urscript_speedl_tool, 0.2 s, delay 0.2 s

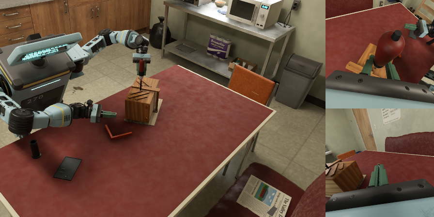R -186 966 1231, 99 10 7, 7 0 -100, 2. L -59 869 1547, 6 69 -73, -100 0 -8, 33. Base. Camera 1174, 5 59 81, 100 -8 0

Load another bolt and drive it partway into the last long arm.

speedl(in_tool([0.000, 0.000, 0.000, 0.00, 0.00, 0.00]), a=5) # right
rq_move(255) # right
speedl(in_tool([0.090, 0.010, -0.041, -0.07, -0.02, 0.01]), a=5) # left
rq_move(203) # left
set_base([0.000, 0.000, 0.00])
